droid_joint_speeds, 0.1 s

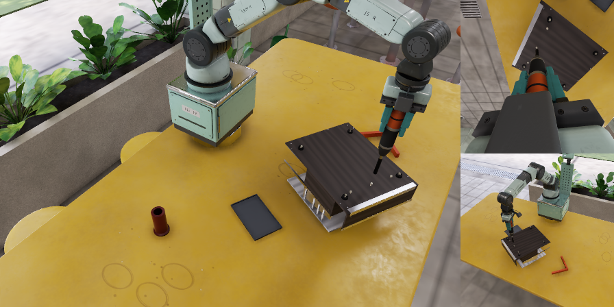R joints -1 45 -11 61 8 76 71, 602 -79 347, 0 0 -100, -98 -17 0, 34. Camera 673 -879 911, -42 60 -68, 82 57 0

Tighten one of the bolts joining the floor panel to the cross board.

[0.00, 0.01, 0.00, 0.02, 0.00, -0.03, 0.00, 1.00]
